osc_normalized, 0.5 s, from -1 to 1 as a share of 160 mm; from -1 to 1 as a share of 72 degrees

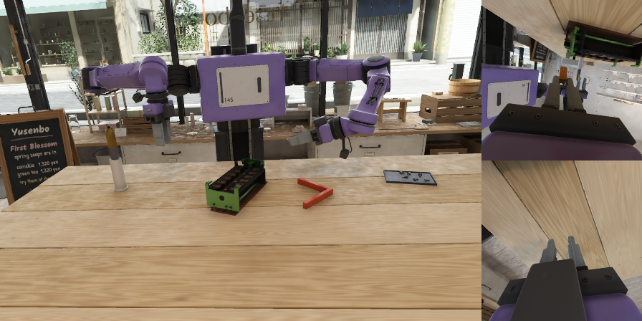R 380 -298 183, 0 0 -100, 87 -50 -1, 26. L 434 110 158, -48 -81 -33, 86 -51 2, 14. Base. Camera 1412 -186 475, -93 12 -35, 14 99 -6

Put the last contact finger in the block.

[0.000, 0.000, 0.000, 0.000, 0.000, 0.000, 0.44, -0.109, -0.609, -0.016, 0.275, -0.171, -0.026, 0.75, 0.000, 0.000, 0.000]
